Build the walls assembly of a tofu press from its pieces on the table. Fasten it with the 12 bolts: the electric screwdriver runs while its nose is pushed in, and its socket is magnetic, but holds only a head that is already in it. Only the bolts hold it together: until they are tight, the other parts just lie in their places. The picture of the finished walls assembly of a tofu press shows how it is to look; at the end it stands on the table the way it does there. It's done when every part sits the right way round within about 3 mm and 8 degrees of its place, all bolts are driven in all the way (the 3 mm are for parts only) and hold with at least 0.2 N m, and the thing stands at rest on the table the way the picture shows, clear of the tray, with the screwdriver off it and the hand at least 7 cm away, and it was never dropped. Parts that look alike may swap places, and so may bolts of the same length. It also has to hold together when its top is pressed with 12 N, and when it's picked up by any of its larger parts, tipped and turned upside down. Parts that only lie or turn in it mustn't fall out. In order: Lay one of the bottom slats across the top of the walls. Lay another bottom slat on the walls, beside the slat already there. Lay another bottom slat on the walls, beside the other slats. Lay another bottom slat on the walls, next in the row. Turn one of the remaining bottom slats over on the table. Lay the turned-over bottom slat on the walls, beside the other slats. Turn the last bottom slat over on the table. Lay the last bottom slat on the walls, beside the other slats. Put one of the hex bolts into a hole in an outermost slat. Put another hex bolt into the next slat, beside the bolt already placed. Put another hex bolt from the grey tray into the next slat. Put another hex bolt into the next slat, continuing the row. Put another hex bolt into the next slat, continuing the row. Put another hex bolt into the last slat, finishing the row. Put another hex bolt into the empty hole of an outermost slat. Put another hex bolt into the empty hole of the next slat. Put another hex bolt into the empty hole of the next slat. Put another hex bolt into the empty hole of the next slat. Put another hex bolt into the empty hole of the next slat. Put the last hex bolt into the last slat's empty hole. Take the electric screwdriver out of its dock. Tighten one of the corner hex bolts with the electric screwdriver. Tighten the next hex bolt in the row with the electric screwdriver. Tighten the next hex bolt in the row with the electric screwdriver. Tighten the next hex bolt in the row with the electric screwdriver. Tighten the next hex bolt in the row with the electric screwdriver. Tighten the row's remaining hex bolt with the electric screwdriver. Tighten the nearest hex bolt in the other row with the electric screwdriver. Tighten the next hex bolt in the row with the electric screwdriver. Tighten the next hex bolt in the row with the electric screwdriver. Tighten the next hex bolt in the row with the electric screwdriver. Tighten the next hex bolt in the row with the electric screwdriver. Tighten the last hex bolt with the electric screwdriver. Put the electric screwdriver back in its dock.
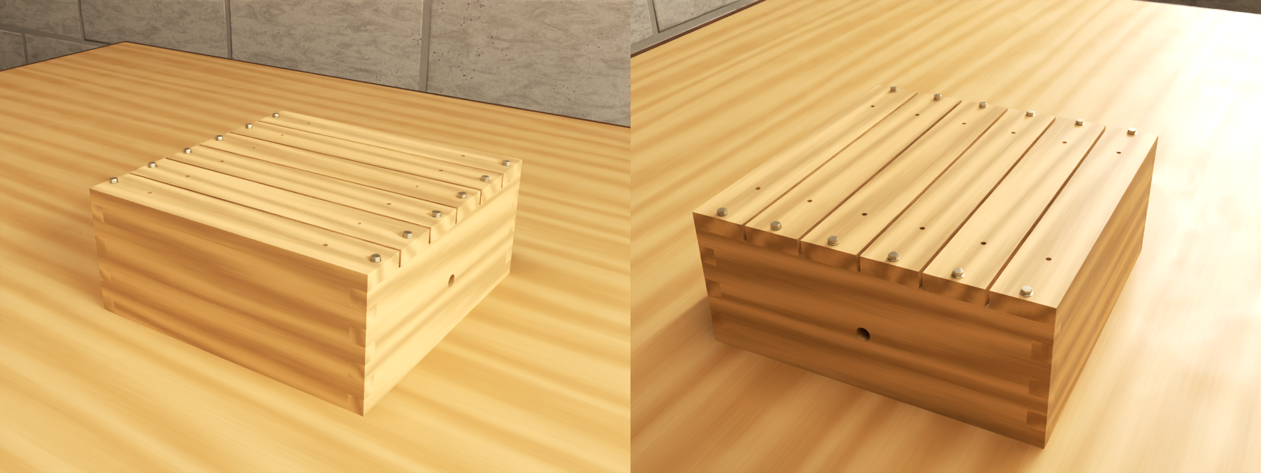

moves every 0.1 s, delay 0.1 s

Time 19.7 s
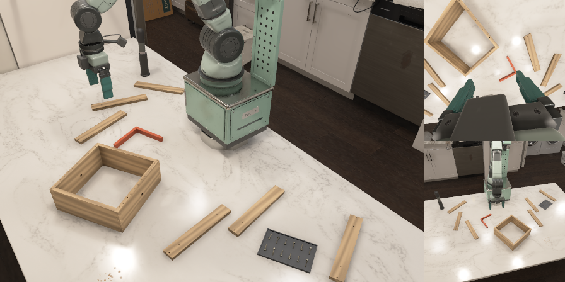C538 R415655507500600500440500580094e476550536

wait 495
R498498502
R495498506500499500491
R489508514500497500500
R484522522500496500482
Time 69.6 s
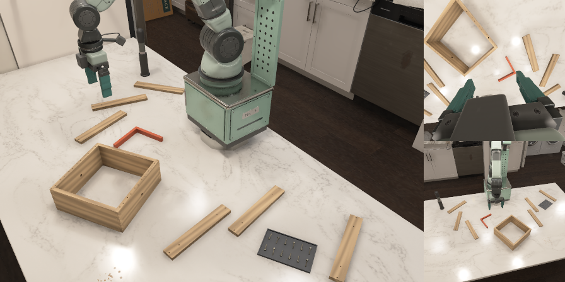C538 R414654509500600500439500580094e476550536

R481532528500495500500
R480536531500494500491
R481539533500494500500
R483539531500495500492
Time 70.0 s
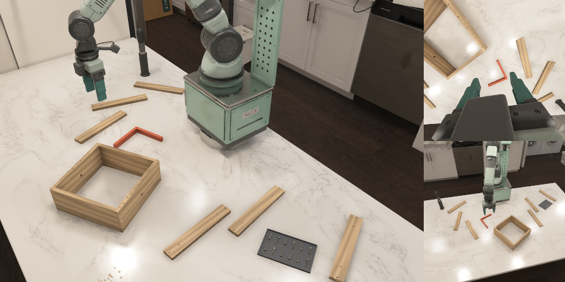C538 R405670523500600500433500574067e463556538

R484541531500495500500
R484542531500495501495
R485543532500495501500
R487544532500495500500
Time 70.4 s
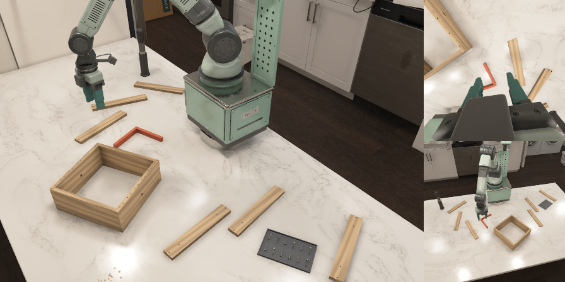C538 R399686534500600499428500569054e452563542

R489545532501495500500
R489544531501495501500
R489543532500496501500
R488541531500496500503
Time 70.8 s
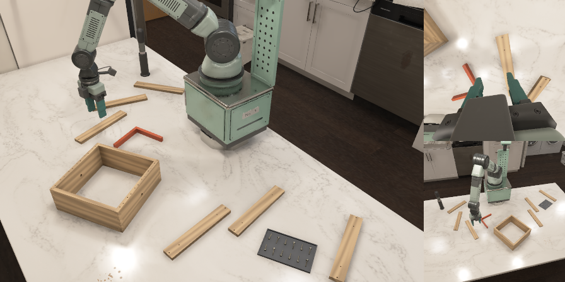C538 R394707550500600500423500563054e436579551

R491540528500496500500
R494535523500497501500
R498527516500498501496
R500517508
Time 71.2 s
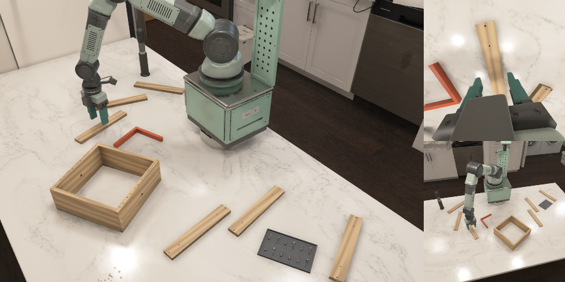C538 R391721559500600500420500560057e430589558

R501509502
hold
R500500500
hold
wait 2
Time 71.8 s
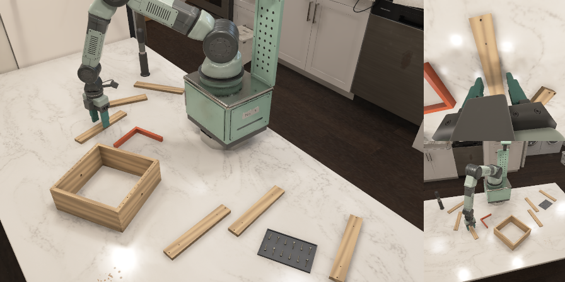C538 R391724560500600500420500560052e428593559

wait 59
R500502500
R501507500500500499500
R501510500
R501508500
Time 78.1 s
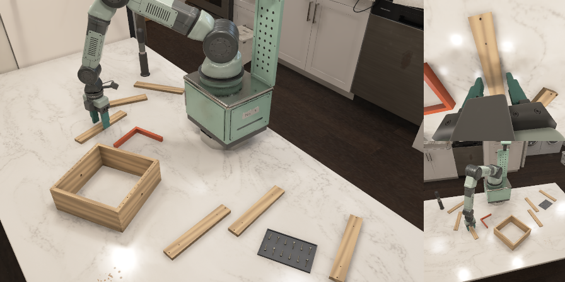C538 R392726560501600500420500560052e428594559

R500504500
hold
hold
R500500500500499500460
R500500500500499500460
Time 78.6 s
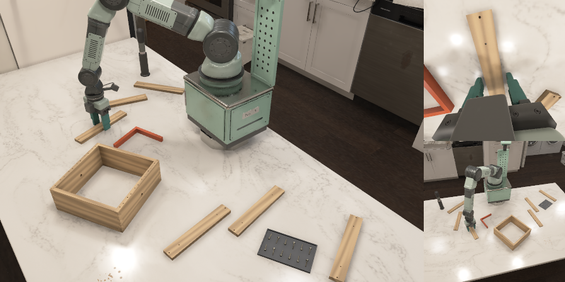C538 R392728560500600500420500559052e427595560

R500500500500500500460
hold
R500500500500500500462
hold
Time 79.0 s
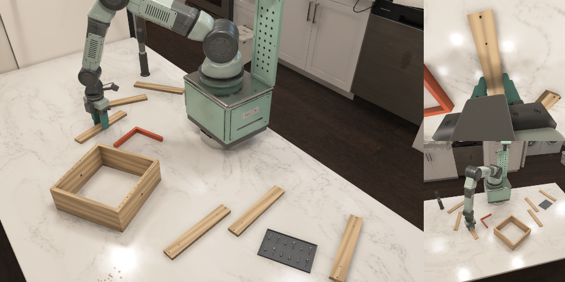C538 R392728560501600500419501559037e427595560

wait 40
R500498499
R499491497500499500500
R497484491500496500500
R493478481500491500500
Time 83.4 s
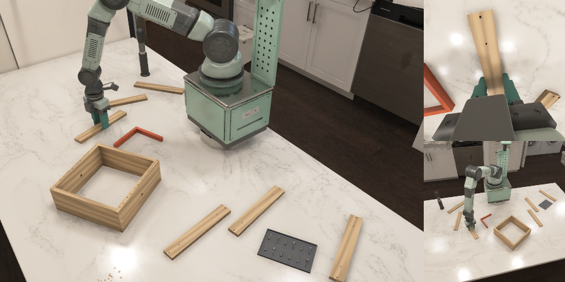C538 R391725560501600500418500558037e428593559

R491476472500487500500
R491474466500483500500
R492474462500481500500
R493474458500481500500
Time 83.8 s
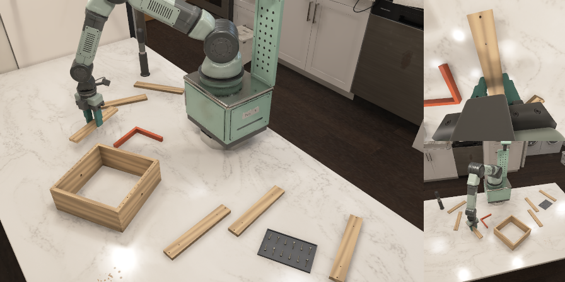C538 R388715547501600500408500540037e431586552

R494475455500481500500
R495478456500481500500
R497481458500481500500
R498482455499480500500
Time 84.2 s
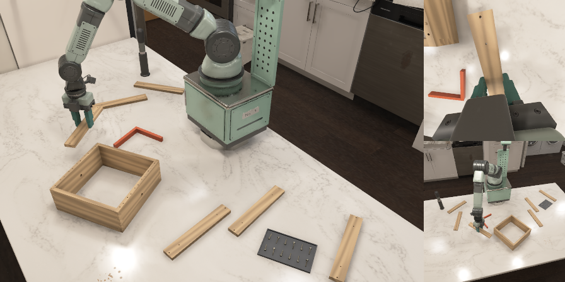C538 R385706531500600501401500516037e433583545

R500485456499481500500
R502488454500480500500
R503492455500481500500
R504495455500481500500
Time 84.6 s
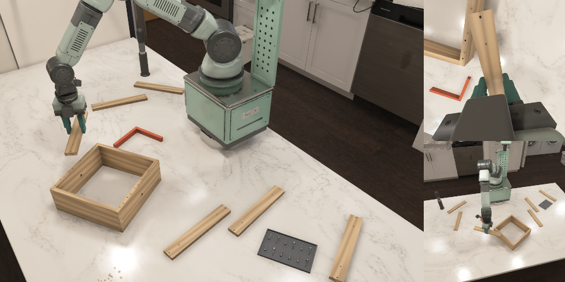C538 R385699512500600500401500487037e435582538

R506498457500481500500
R508500456500481500500
R510500457500481500500
R514500456499481500500
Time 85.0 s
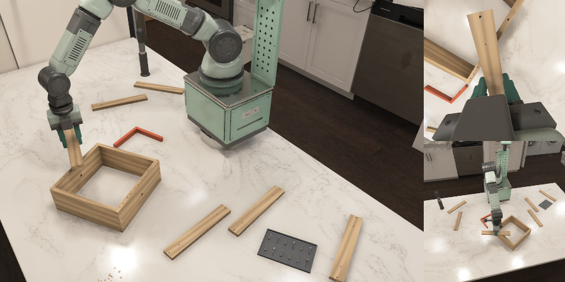C538 R388698491500600501410501456037e436586527

R517500455499480500500
R517501456500481500500
R517500455500481500500
R519500457500481500500
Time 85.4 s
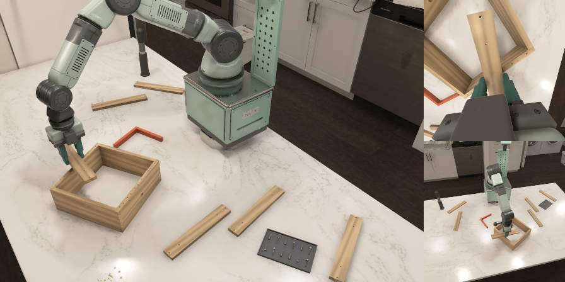C538 R393698474500600500424500435037e437588520

R521501459500481500500
R523502459499481500500
R522503463500483500500
R520505468500485500500
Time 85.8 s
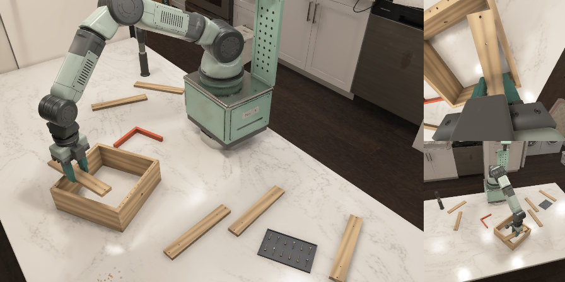C538 R402699456500600500445500416037e439592511

R514508478500489500500
R508510488499494500500
R504509494
R501505499
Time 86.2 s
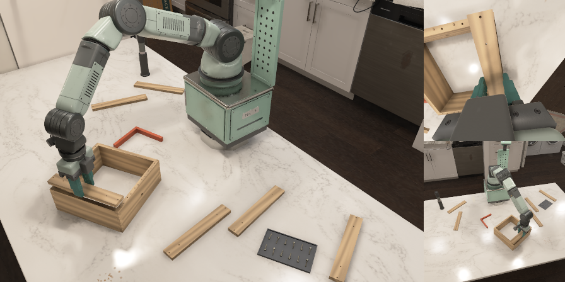C538 R408702446500600500460500408037e440597504

hold
hold
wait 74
R500501500501500500500
R499502499501499500500
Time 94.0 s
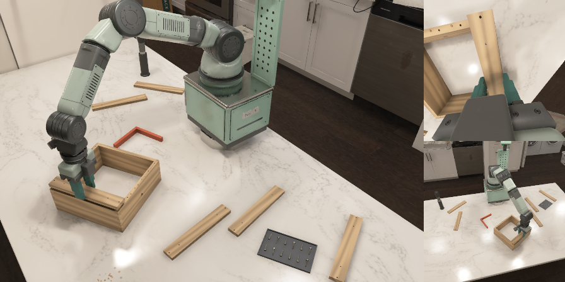C538 R408703445500600500460500408037e440597504

R499503499501499501500
R500503499
R500504499
R500503500
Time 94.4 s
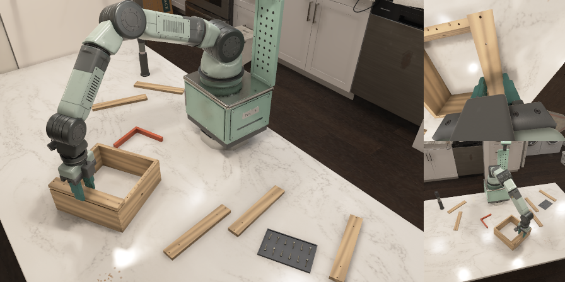C538 R408704445499600501461501408037e441599503

R500503500
hold
R500503500
hold
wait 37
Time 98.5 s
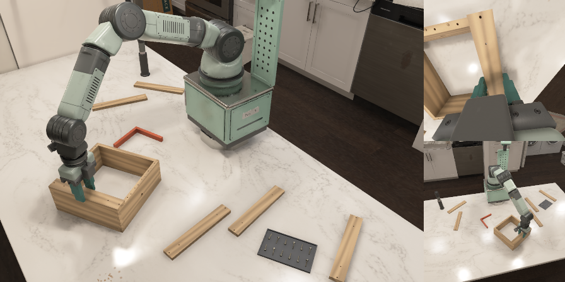C538 R408705445500600501461501408037e440599503

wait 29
R500503500500500500514
R500503500500500500509
hold
hold
hold
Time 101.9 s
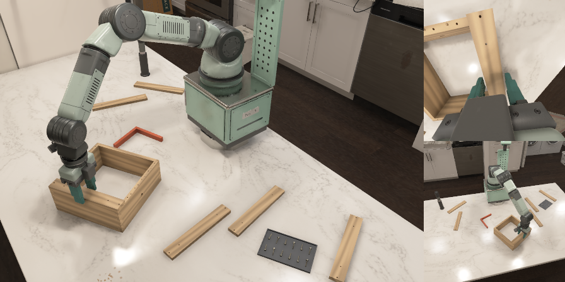C538 R408706445500600501461501408046e440600502

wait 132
R500499500
R502495499500499500500
R505490497500498500505
R514487492500494500500
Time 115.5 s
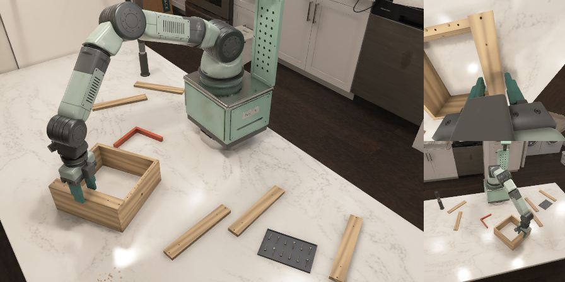C538 R409704444500600501462501407046e441598503

R525487487500489500503
R534491483500486500500
R540494480500483500500
R543497481500482500500
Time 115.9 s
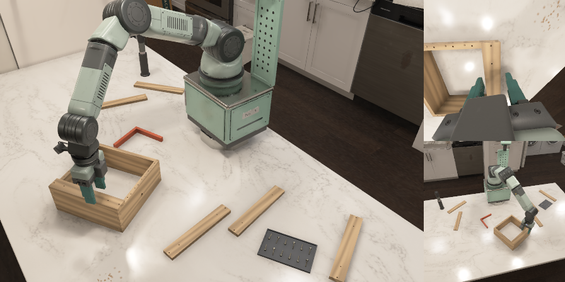C538 R420700438499600501478501402049e444595501

R543499484500482500500
R544501487500482500500
R545500490500482499500
R543500491500483499504
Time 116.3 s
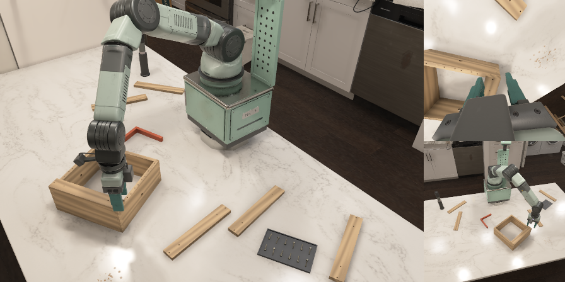C538 R439700432499600501505501400049e451592495

R544501491500483500500
R544503493500482500500
R542503495500482500500
R542504497500482500500
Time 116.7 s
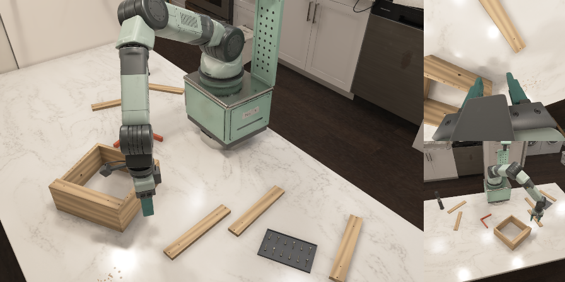C538 R457700428499600500531501405053e457589491

R542506499500483499500
R543512501500482499500
R542519502500482500503
R537527504500485500500
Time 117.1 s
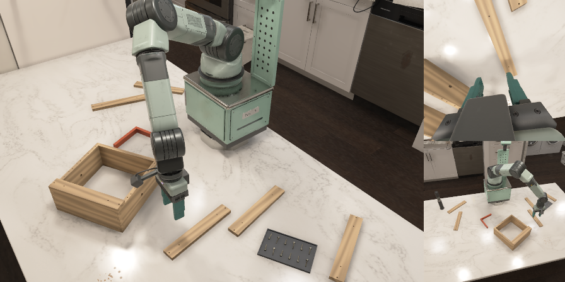C538 R477705428499600500557501418056e465590485

R533534505500487500495
R524534504500490500500
R517531502500493499500
R510524500499496499500
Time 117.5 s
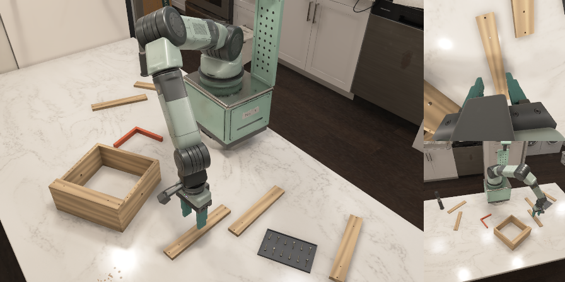C538 R488718429499600500569501427051e469596479

R506516499499498500500
R502508500
hold
R500500500
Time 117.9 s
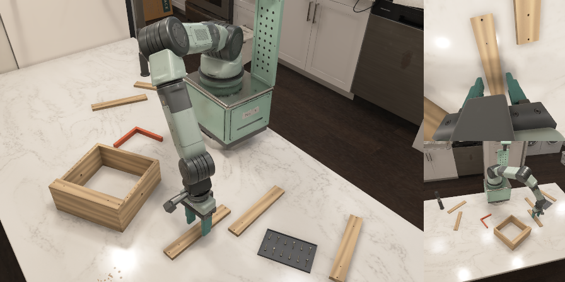C538 R490724429500600500571500429051e471601475

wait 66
R500502500
R500506500501500500500
R500508500
R500507500
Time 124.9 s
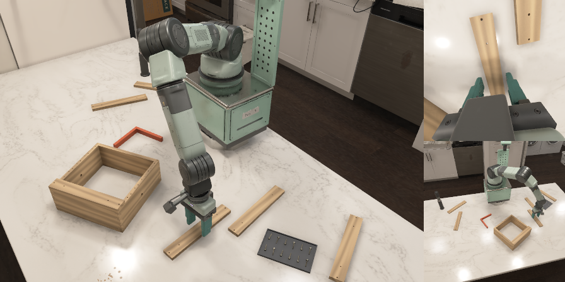C538 R490725429500600500571500429051e471602475

R500505500
R500503500
R500502500
R500501500500500500460
